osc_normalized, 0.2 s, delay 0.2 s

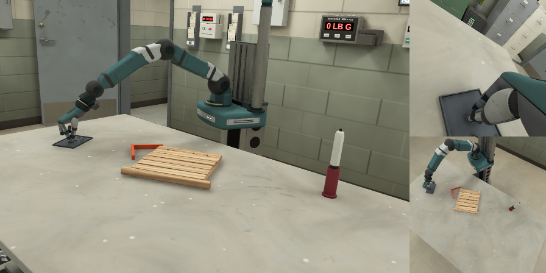R 785 83 18, -1 9 -100, 100 -3 -1, 0, tips 14 41 126, 18 47 124, 6 44 67. Base. Camera 905 1599 501, -42 -86 -29, -90 42 6

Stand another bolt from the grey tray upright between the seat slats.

[0.063, 0.007, -0.006, 0.000, 0.000, 0.000, 1.00, 0.000, 0.000, 0.000, 0.000, 0.000, 0.000, 0.000, 0.007, -0.008, 0.000, 0.000, 0.000]
